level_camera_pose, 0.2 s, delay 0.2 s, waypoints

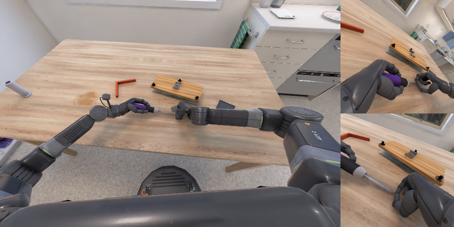R 38 563 348, -37 93 2, 3 -1 100, 0, tips 18 38 106, 19 51 108, 7 44 66, -10 42 59, -22 41 54. L -124 507 353, 93 34 -12, -6 -19 -98, 23, tips 15 -27 124, 23 -65 125, 6 -65 125, -10 -43 56, -22 -42 51. Base. Head -3 53. Camera 561, 0 84 54, 100 -1 0
R509641337463593502503499600000t500500500i500500500m500500500r500500500l500500500 L469627338593534488494481402023t500500500i500500500m500500500r500500500l500500500 B500500500 E500500

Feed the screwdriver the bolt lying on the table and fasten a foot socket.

R509641337463593502503499600001t499503499i500497498l501498502 L469627338593535489495481402009t502480494i499510497m500510496r500501500l501501501
